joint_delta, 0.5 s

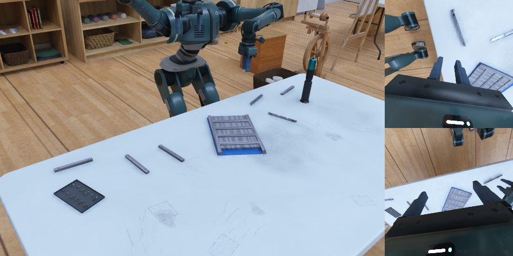R joints -6 127 40 114 -43 99 -137, 310 -277 1140, 0 0 -100, 0 100 0, 110. L joints 103 12 -97 89 -76 86 -35, 443 -10 937, 0 0 -100, 93 -36 0, 29. Torso joints 317. Base. Camera 1606 -1290 1575, -67 54 -50, 62 79 3

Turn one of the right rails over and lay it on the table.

L452486452446462450671500
